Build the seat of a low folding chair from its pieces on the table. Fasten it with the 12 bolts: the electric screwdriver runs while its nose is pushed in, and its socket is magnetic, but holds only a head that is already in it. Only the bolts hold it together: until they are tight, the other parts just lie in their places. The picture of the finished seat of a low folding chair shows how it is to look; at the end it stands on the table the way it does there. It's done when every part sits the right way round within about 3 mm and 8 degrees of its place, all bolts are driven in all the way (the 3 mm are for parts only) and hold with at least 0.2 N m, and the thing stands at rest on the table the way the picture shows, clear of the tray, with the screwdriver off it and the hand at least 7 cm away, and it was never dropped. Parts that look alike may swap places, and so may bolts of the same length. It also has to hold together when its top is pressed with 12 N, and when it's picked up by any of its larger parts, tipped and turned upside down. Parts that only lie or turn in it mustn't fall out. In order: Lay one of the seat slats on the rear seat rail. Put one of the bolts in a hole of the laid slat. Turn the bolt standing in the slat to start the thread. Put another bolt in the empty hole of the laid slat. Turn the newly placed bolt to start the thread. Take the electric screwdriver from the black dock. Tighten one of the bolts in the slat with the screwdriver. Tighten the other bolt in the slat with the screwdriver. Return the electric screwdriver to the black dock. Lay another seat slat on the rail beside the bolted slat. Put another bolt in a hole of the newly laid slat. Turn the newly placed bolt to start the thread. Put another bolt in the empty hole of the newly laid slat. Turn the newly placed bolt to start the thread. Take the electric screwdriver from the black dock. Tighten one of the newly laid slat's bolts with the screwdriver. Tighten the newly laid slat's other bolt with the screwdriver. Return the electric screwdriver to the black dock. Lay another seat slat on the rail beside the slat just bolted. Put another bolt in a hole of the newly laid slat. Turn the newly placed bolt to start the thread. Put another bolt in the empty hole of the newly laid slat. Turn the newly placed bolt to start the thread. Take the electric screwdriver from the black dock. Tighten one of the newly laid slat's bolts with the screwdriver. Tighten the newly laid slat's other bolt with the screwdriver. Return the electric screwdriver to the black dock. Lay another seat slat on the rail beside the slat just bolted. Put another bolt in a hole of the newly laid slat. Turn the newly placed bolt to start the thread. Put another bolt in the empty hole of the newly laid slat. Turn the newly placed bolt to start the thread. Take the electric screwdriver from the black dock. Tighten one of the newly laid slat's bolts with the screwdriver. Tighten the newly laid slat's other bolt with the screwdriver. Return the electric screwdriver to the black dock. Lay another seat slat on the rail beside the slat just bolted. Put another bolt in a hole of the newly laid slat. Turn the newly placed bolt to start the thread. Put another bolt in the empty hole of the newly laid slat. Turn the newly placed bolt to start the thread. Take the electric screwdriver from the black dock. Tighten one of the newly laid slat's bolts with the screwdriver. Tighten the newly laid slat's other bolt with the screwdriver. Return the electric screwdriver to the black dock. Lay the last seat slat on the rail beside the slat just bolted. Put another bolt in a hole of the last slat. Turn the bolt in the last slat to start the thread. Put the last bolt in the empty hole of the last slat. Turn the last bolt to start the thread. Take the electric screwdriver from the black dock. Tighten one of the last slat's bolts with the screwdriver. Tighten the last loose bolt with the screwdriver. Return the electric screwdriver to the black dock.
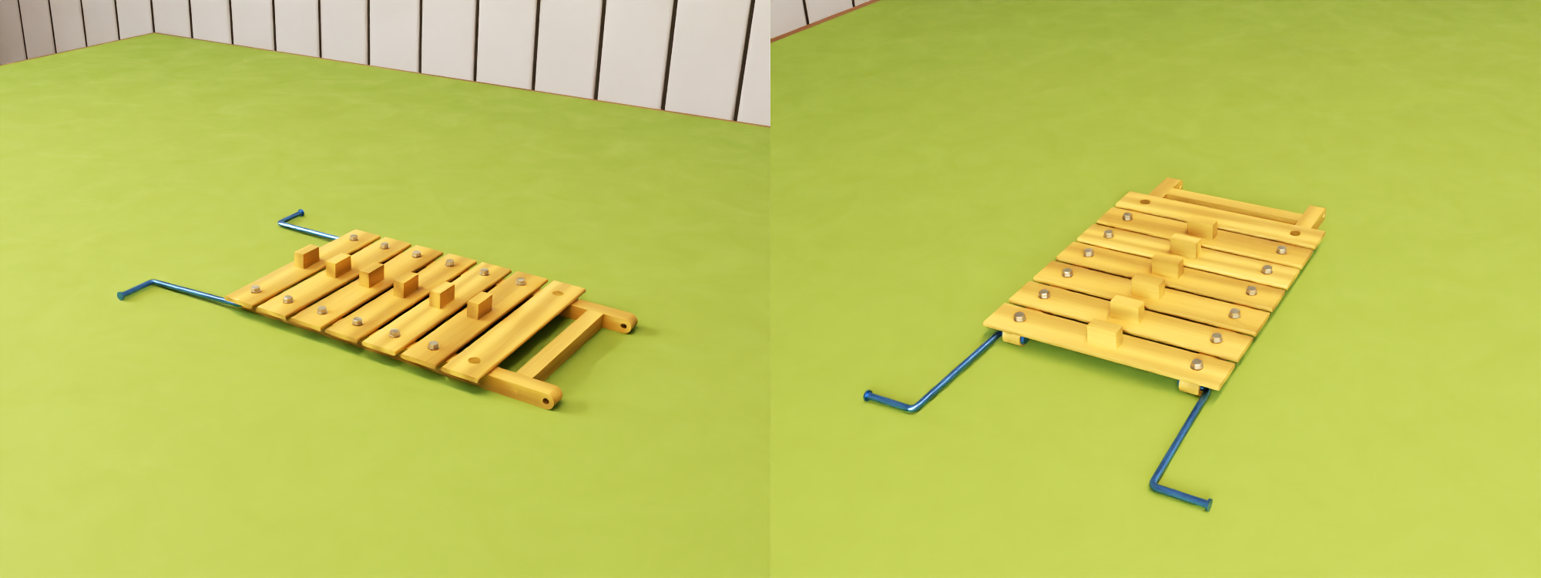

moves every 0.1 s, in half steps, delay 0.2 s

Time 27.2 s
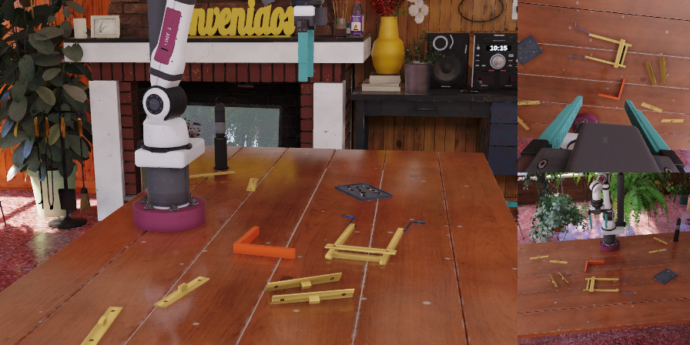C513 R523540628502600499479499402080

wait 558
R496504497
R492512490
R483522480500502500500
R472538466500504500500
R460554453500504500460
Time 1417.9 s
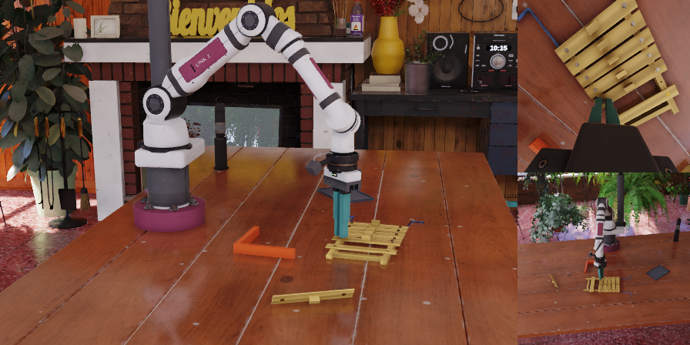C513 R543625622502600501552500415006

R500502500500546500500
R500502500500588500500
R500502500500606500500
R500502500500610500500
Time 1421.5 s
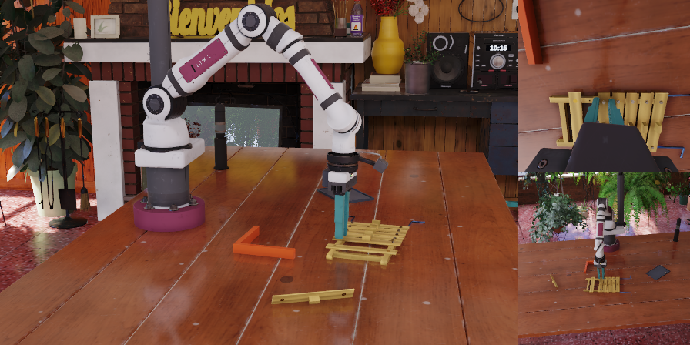C513 R545625623497600502541499591016

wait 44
R500498500
R500496500
R500492500
R498486500
R501482506500496500500
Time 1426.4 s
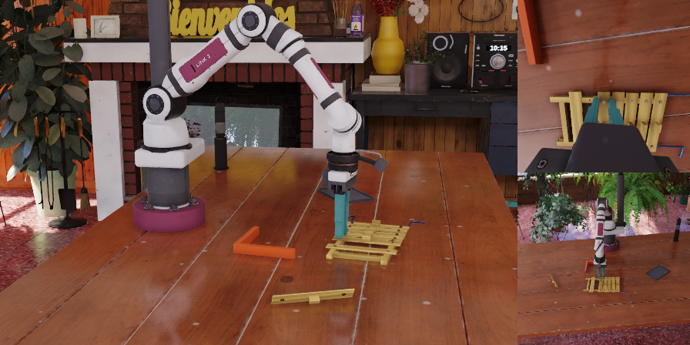C513 R545624623497600502541499591016

R505480517500492500500
R511476537500482500500
R515474556500472498500
R520474575500460498500
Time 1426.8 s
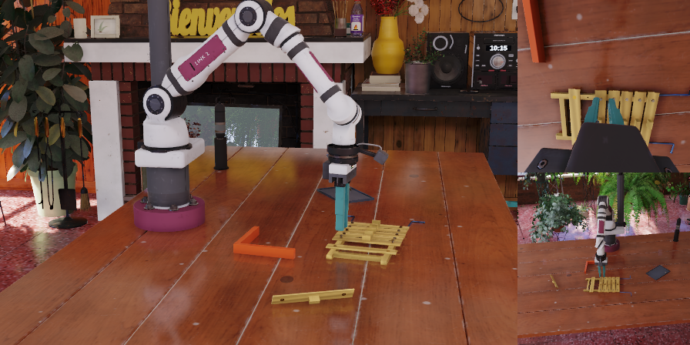C513 R545620626497600502537500593016

R523474590500448498500
R523472602499440496539
R521472608499436496500
R517474609501432496500
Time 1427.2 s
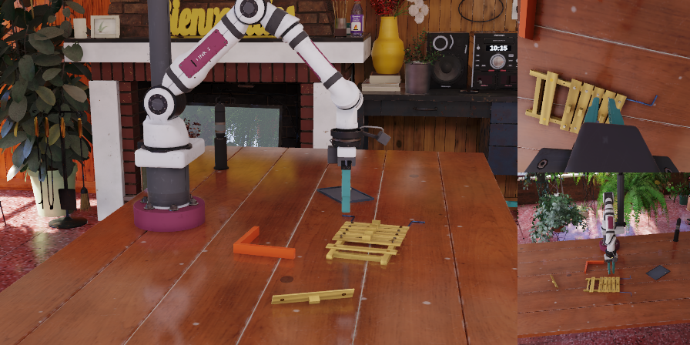C513 R550614646499600499499501600016

R515476611501428496500
R510476612501426496500
R505474609501426496500
R501472608499424496500
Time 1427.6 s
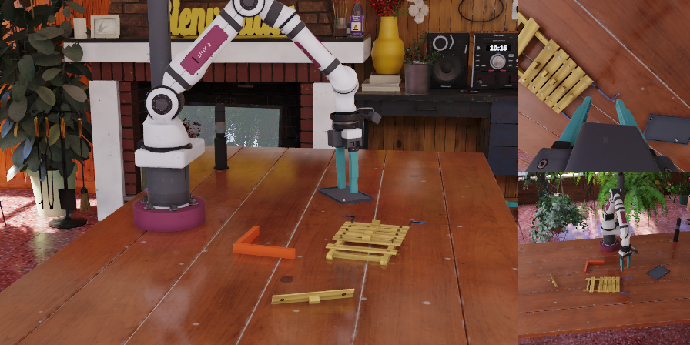C513 R553609667502600498456503590053

R497472609499422496500
R492474611499420496500
R488478610499420496500
R486478611499420496500
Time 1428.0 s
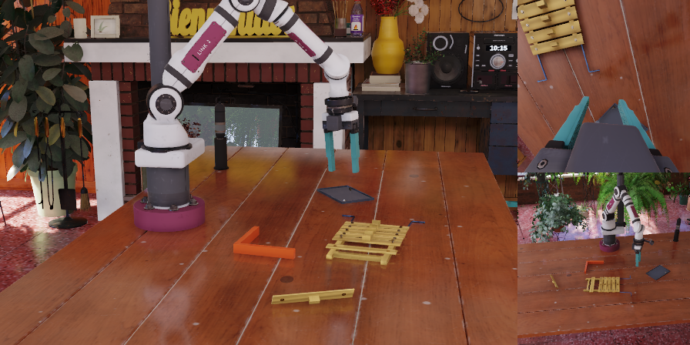C513 R551603693507600498411507546055

R482476611499420496500
R480476612499418494500
R476476609499418494500
R471476604497418493500
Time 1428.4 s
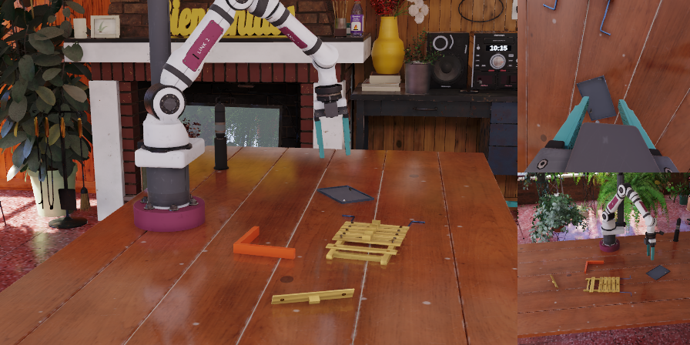C513 R548598713511599500401511496055

R466476601497420493500
R460476600499420494500
R454474599499420494500
R450474598498420491500
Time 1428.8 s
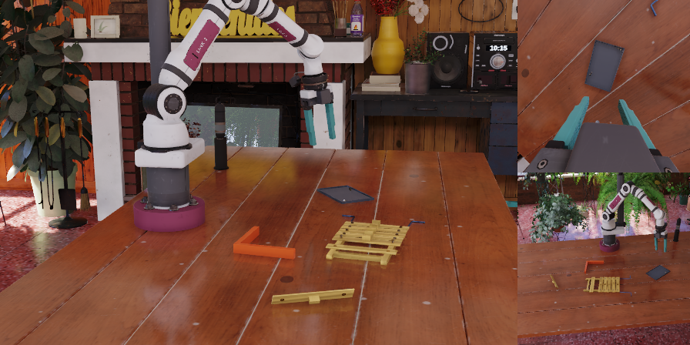C513 R539592737515599505426515435055

R445476595498420491500
R443478593498420491500
R442480588500422490500
R438480588500424490500
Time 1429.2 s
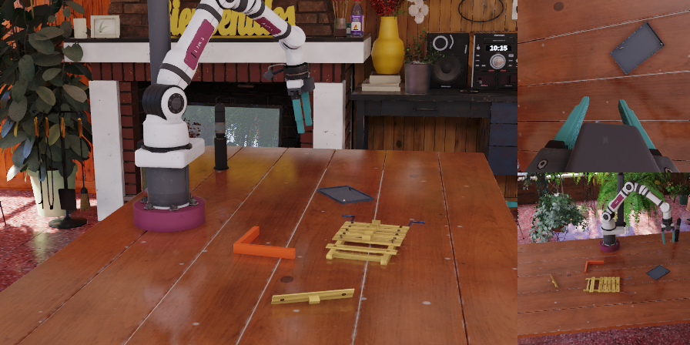C513 R528587757517598512475516404055

R434478589498424489500
R428476586498426489500
R424476583500428490500
R423474583500430490500
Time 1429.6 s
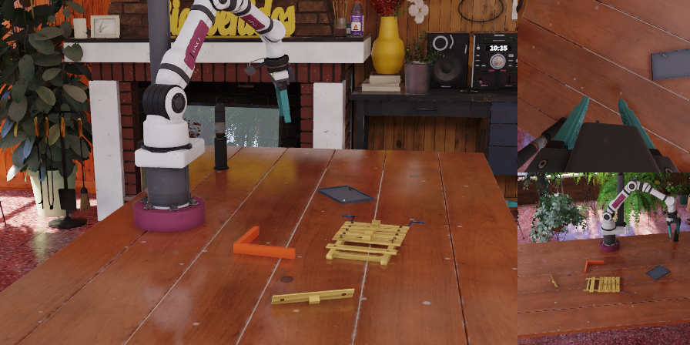C513 R516583772516597518524514404055

R421474580500432490500
R417476577502434490500
R412478572502436490500
R411478568502440490500
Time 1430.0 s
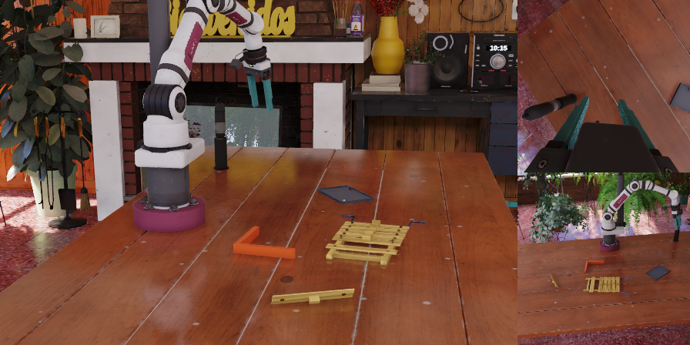C513 R498577791513596525573508432055

R409472568502444490500
R414474563502450492500
R422480552504458493500
R438490537503470495500
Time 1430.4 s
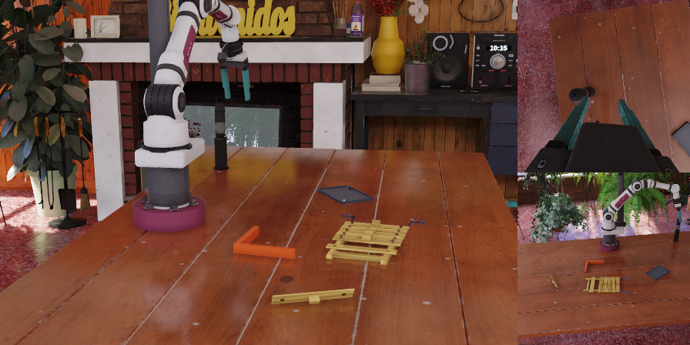C513 R482572803510595529593502463055

R458500524502480498500
R478506516502488500500
R493512507
R498512500
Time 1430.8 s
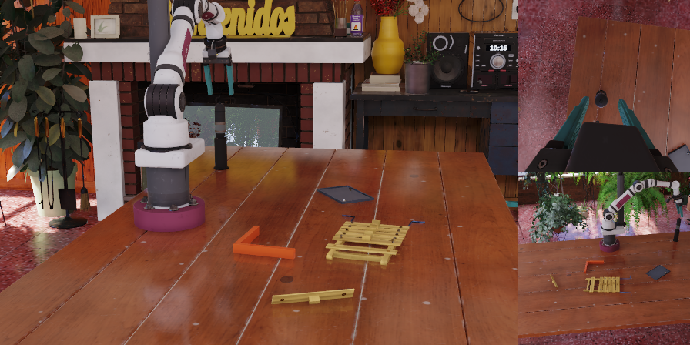C513 R470571810506595532599499483055

R500508498
R500504498
hold
hold
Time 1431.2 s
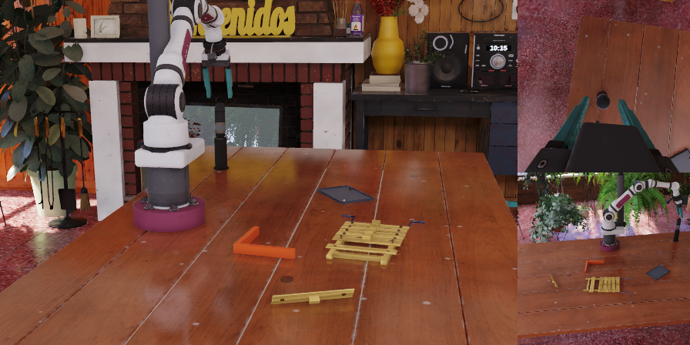C513 R470573810506594532599499483055

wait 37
R500504502
R500514502
R500528502
R500546502
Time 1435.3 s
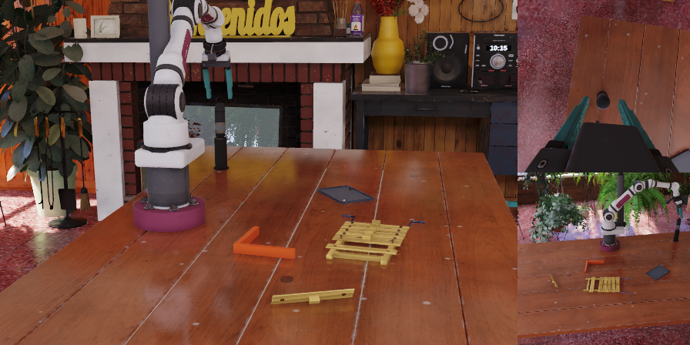C513 R470574810506594532599499483055

R498560500
R498568498
R500566498
R500554498
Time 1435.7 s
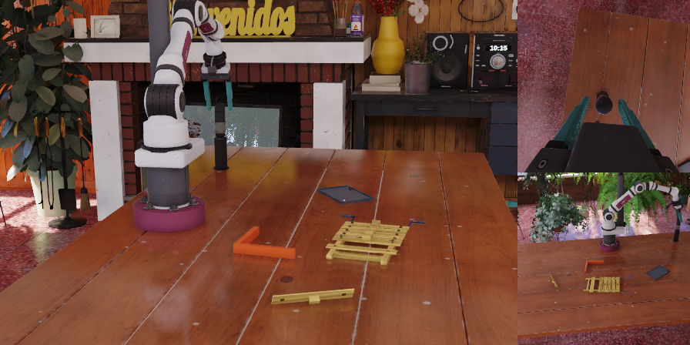C513 R470586811506594532599499483055

R500538500
R500522500
hold
hold
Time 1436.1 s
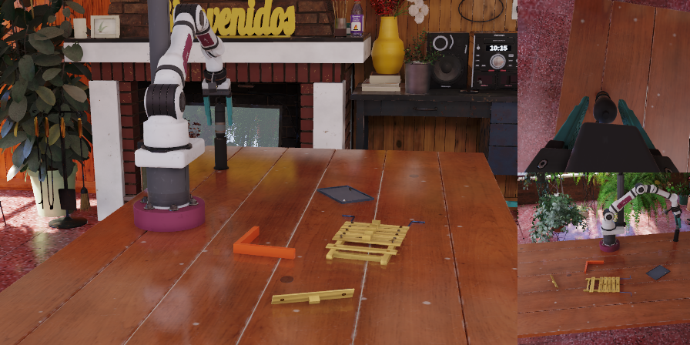C513 R470595810506594532599499483055

R500498500500500500460
R500500500500500500460
R500500500500500500460
R500500500500500500463
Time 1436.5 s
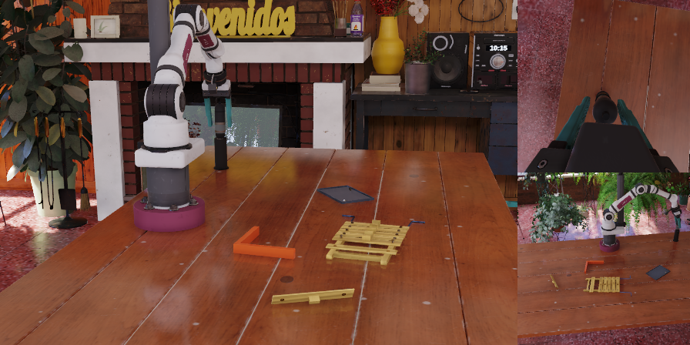C513 R470595810506594532599499483037

hold
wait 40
R498494500
R498484498500500500500
R498464498
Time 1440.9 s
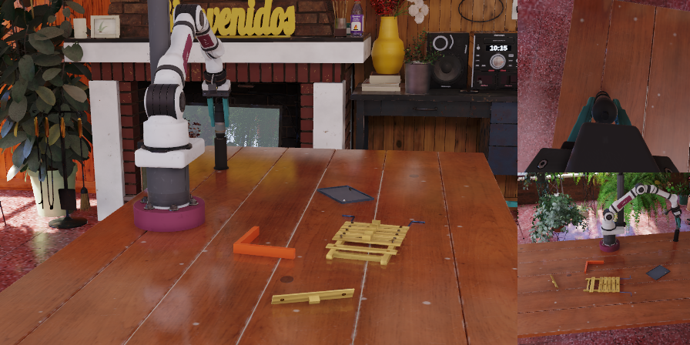C513 R470595810506594532599499483033

R502444500
R502430500502500498500
R500424500
R500424500
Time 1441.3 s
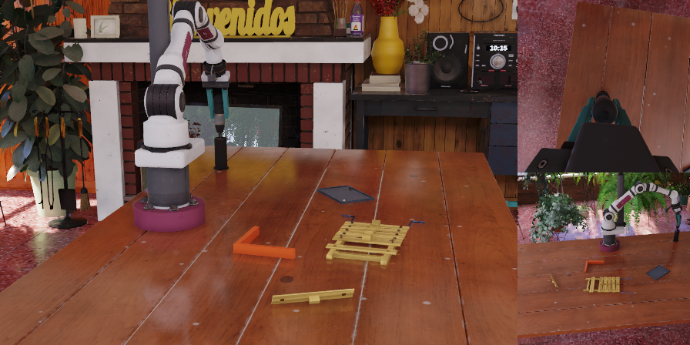C513 R470587810506594532599499483033

R502426498
R513434494500502500500
R533452490500504500500
R553472482500506500500
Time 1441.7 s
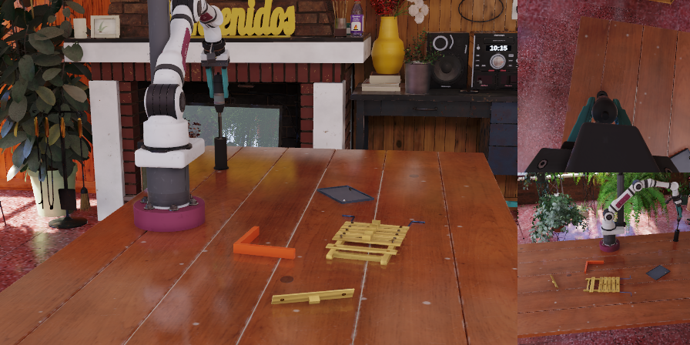C513 R471569809507594533598499483033

R571488473500510500500
R580500467500512500500
R583506463500512498500
R580508459500514498500
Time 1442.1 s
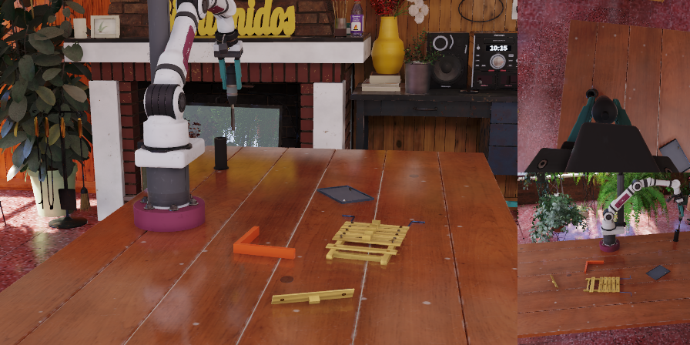C513 R485566804508594533597499477033

R578508456498514500500
R576506456498514500500
R574502454500516500500
R573502451500518498500
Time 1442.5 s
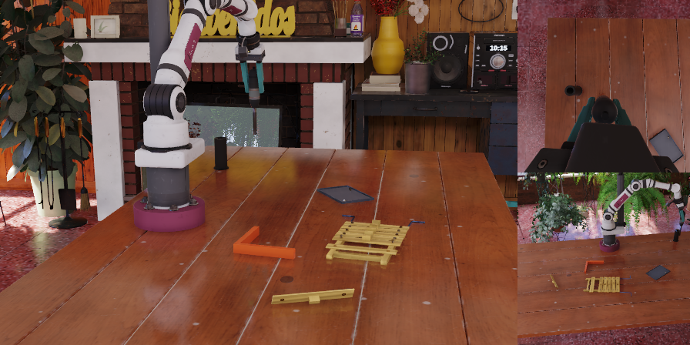C513 R501568795512594532594499467033

R571506449498518498500
R568508446498518500500
R567506442500518500500
R567504440500520500500
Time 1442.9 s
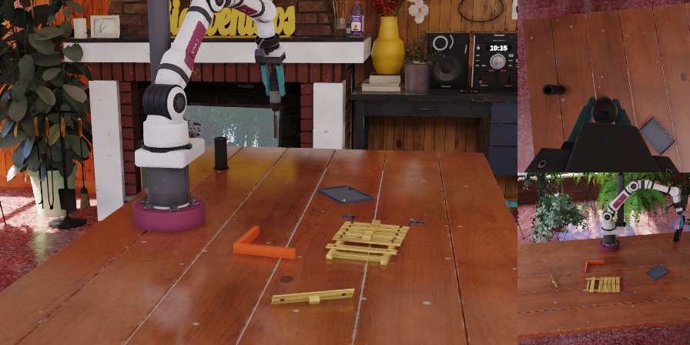C513 R517569784516594530589499455033

R567502438498520500500
R564504435498520500500
R560506432498522498500
R557506430498522498500
